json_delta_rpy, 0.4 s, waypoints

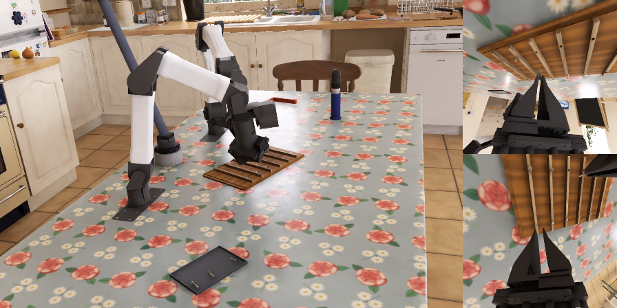R 314 -122 841, -2 41 -91, 26 88 39, 12. L 269 19 832, 32 -42 -85, 82 57 3, 6. Camera 767 -1321 1389, -34 86 -38, 94 34 -7

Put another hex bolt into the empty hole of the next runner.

{"right": {"position": {"x": -25.2, "y": 3.7, "z": -13.7}, "rotation": {"roll": -9.0, "pitch": -10.3, "yaw": 6.1}}, "left": {"position": {"x": -9.2, "y": 7.2, "z": -13.7}, "rotation": {"roll": 0.8, "pitch": 2.2, "yaw": 1.2}, "grip": 0.04}}
